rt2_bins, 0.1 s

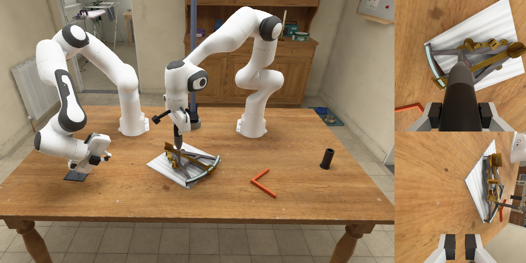R 483 -374 119, -43 68 -60, -16 59 79, 10. L 449 -55 251, 0 0 -100, -91 -42 0, 37. Camera 1387 28 822, -85 0 -53, -1 100 1

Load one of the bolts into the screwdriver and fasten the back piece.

0 127 123 127 130 111 142 229 128 128 125 128 128 128 167
